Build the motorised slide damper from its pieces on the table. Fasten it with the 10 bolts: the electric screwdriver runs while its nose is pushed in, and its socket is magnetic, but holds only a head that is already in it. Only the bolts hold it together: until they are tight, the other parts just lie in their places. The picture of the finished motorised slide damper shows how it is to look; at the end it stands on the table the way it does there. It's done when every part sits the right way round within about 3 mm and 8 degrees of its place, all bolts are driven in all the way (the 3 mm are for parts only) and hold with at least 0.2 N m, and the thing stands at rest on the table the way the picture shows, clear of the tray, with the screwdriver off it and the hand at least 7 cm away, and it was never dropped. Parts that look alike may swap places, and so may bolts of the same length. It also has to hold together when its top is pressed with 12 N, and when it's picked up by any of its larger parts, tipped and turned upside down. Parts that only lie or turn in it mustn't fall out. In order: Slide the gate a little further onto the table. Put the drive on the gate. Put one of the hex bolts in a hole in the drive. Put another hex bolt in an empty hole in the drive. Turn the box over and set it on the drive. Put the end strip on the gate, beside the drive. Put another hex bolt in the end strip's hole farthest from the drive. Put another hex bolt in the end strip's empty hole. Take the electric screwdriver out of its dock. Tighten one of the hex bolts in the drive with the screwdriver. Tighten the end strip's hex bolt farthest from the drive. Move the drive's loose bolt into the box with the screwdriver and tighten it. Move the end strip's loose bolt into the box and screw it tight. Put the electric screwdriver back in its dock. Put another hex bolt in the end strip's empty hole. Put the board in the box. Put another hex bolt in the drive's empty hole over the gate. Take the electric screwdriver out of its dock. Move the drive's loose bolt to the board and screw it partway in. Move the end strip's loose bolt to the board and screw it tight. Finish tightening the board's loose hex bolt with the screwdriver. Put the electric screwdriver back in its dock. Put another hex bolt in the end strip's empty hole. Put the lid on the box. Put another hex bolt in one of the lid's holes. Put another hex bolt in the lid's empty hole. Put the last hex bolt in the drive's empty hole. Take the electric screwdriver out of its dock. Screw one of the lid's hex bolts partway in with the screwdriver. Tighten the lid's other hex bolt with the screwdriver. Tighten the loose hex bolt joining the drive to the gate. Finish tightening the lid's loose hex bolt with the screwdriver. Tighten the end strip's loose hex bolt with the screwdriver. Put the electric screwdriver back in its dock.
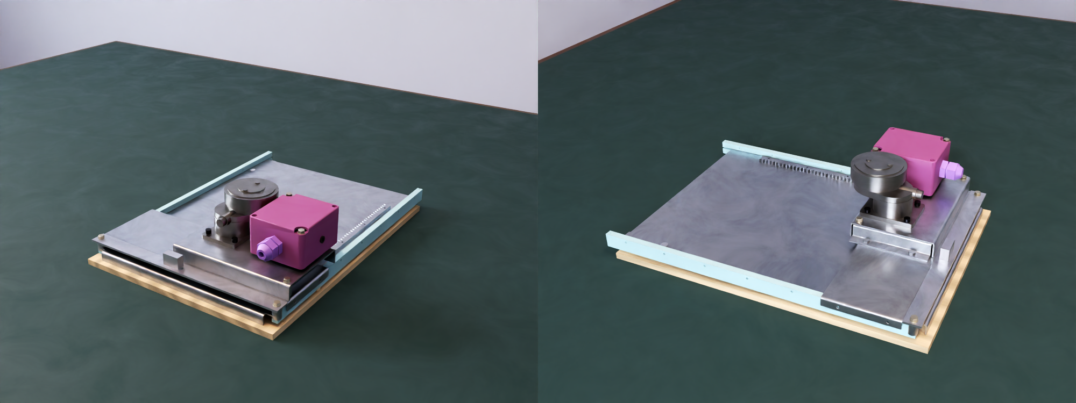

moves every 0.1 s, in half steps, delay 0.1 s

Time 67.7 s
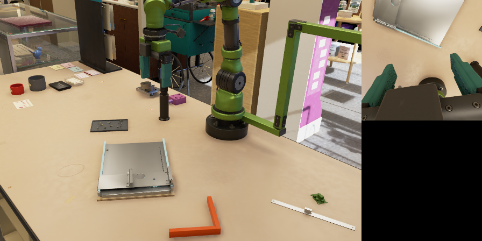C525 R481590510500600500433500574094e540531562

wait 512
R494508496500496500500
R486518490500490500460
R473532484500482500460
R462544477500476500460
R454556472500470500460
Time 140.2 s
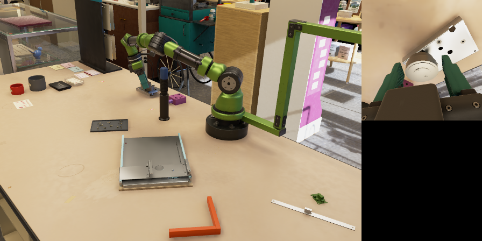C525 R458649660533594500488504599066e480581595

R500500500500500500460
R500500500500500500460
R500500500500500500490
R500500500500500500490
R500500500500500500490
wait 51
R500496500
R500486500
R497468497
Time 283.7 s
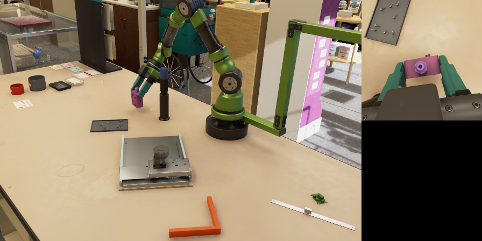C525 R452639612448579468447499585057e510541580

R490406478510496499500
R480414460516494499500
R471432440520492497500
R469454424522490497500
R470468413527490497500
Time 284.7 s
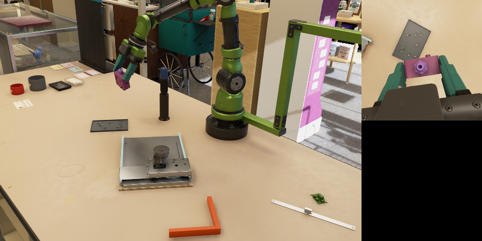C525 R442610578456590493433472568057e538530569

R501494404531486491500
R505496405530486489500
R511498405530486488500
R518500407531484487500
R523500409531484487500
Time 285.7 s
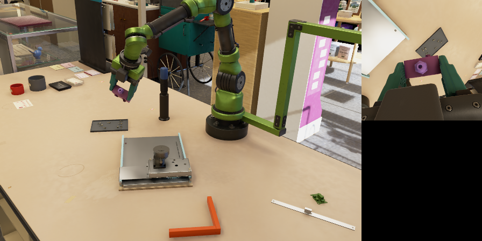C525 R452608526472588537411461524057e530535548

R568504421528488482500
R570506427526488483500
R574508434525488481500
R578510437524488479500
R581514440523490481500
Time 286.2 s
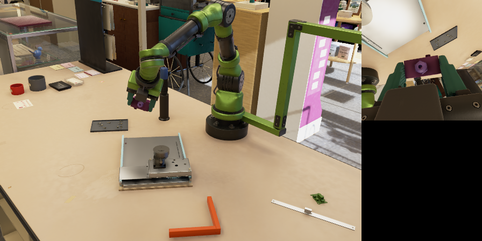C525 R472609506480580556404474503057e531542532

R587520444523490481500
R586530449521490482500
R581542453519492483500
R568560464516494484500
R545582478512496487500
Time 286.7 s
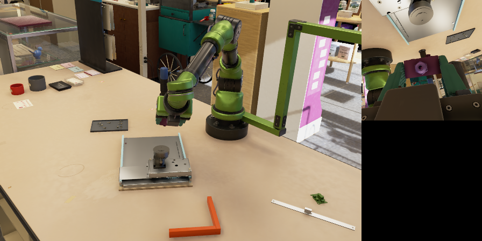C525 R495616491486569571401491490057e535552517

R526594489507498491500
R513596494504498494500
R504582499503500497500
R500560500
R497540499
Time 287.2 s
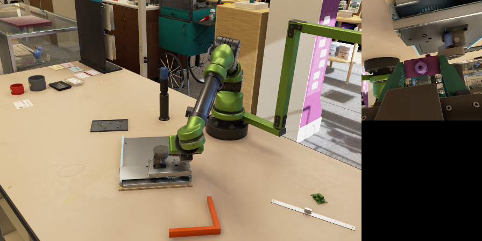C525 R502640488490564576401500487057e533564506

R499526498
R500514500
hold
hold
hold
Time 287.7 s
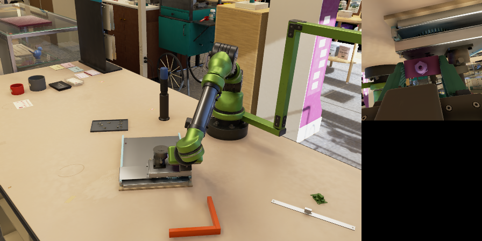C525 R502646488490564576401500487057e532567505

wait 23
R500500500502500499500
R500502500506498500500
R500504500509498501500
hold
hold
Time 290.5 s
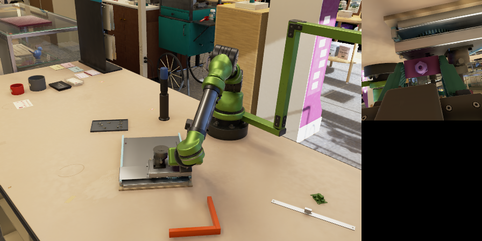C525 R502647488489561578401500486057e533569503

hold
hold
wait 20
R500500500503502501500
R500500500504502501500
hold
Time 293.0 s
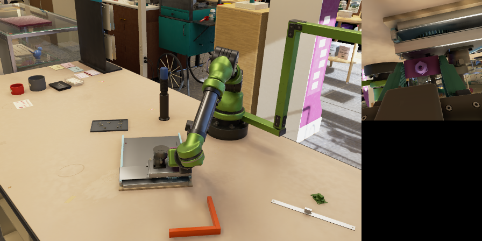C525 R502647488489560579401500487057e533570503

hold
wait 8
R500502500
R497504499
R497504499
R500504500
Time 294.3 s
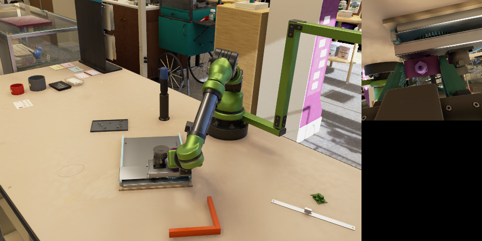C525 R502647487490559580401500487057e533571502

R500500500
hold
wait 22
R500500500499500498500
R501502502497500497500
R501502502497500497500
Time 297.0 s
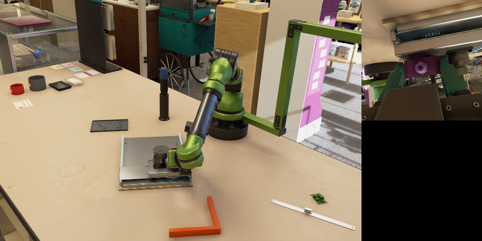C525 R502647487490559580401500487057e532571502

R501502502499500496500
hold
R501504502
hold
R503506501
R501500502
hold
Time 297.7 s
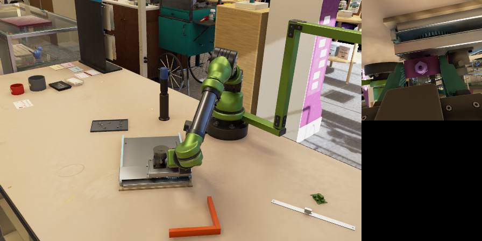C525 R502647488491560579401502487057e532570503

R500500500
hold
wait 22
R501500502498500501500
R501502502496500501500
R501502502496500501500
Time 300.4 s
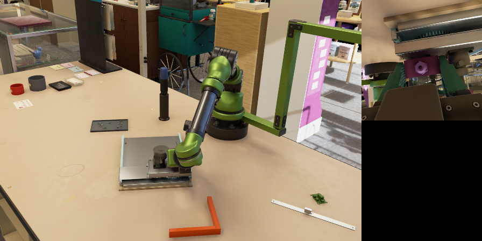C525 R502647488491561579401502487057e532570503

R500502500
R500504500
hold
R500500500500500500500
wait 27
R500502500501498502500
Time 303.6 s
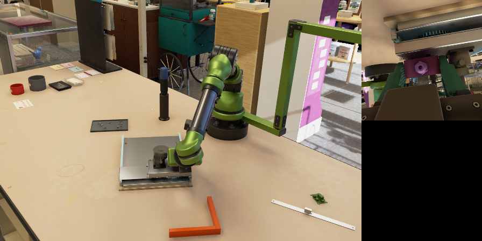C525 R502647488491562578401501487057e532569504

hold
hold
R500502500
hold
R500502500
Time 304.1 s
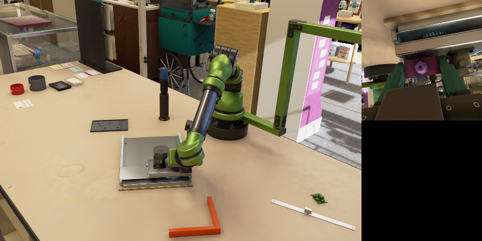C525 R502648488489562578401500486057e532569503

R500502500
R500504500
hold
R500500500
hold
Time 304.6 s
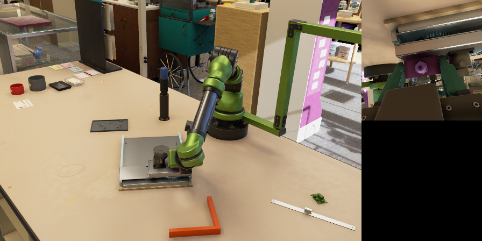C525 R502648488489561578401500486057e532570503

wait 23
R500500500500500500514
R500500500500500500507
hold
hold
hold
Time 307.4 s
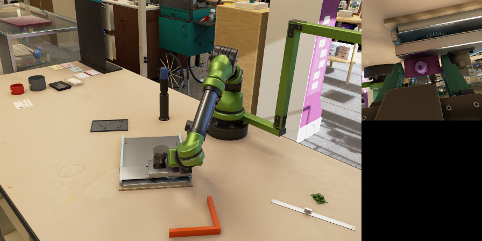C525 R502648488489562578401500486071e532569503

hold
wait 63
R502498499
R503492490
R503482478
R507468459498500501500
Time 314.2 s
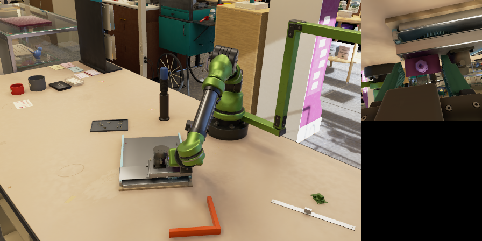C525 R502647487489562578401500486064e533569503

R514460444496502501492
R541472435491508503500
R566488428483512506500
R577496429479514507500
R579500430477516508500
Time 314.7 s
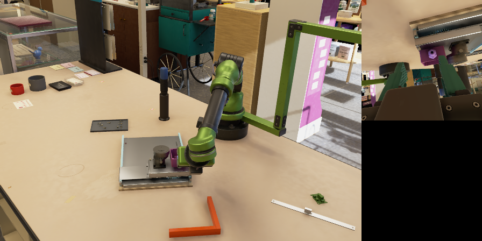C525 R512640472491568573400497492056e537574500

R583504435479518505500
R588504437479518505500
R592506442479518505500
R593508446479518505500
R597508451478520503500
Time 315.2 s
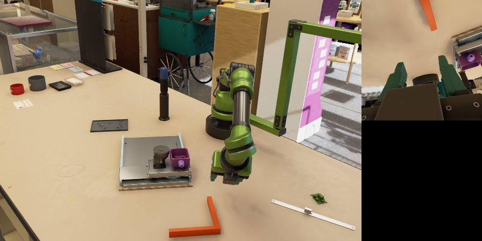C525 R536640454498581559401491509056e545580497

R601508456478520503500
R604506464479520501500
R605506474479522501500
R606506482479522501500
R604508489479522501500e524462519
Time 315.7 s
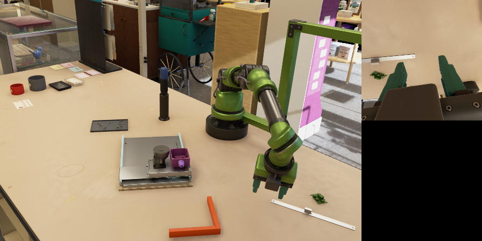C525 R564642444505591541405492530056e556579497

R602512496480522498500e506462517
R593514499482520498500e499470515
R565518503487514498500
R533520503491510499500e495490504
R513514502
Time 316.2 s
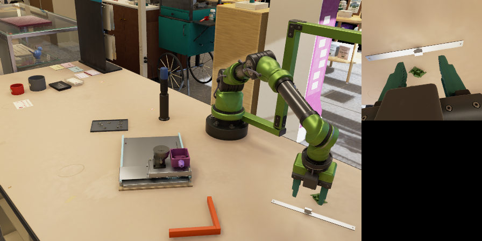C525 R589646444511596524412499547056e559571501

hold
hold
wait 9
R500500500500500500476
R500508500
R500518500
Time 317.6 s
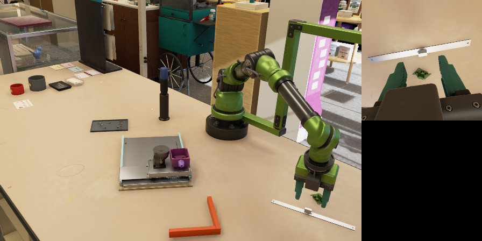C525 R591648444512597523413500549056e558571501

R501524502
R499524503498500501500
R499524503
R501522502
R501524502
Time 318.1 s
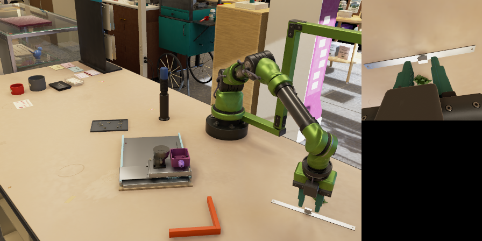C525 R591654444512597522413500549032e558572501

R501522502
R499518503
R499514503
R501508502
hold
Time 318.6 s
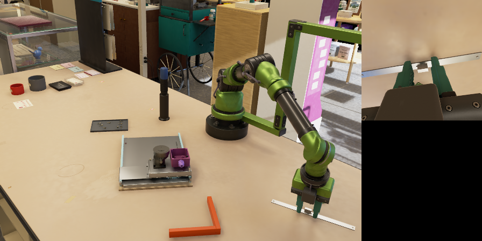C525 R591660445512597522413500549032e558574500

hold
R500500500500500500468
hold
hold
hold
hold
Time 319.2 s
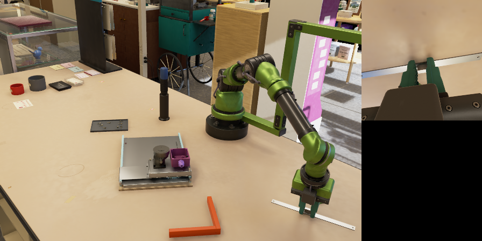C525 R591660445512597522413500549017e558574500

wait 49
R500496500
R500484500
R488472496500498500500
R468460488500494500500
R443458482500490500500
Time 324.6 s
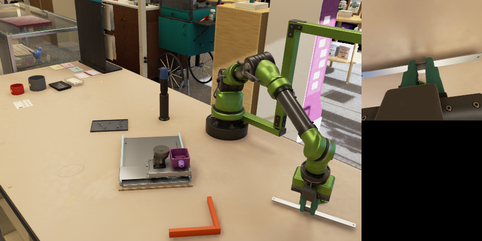C525 R590657445512597522412500548017e558573500

R420464477500486500500
R405474478501486502500
R404482485501484502500
R404486491500484500500
R401490496500484500500
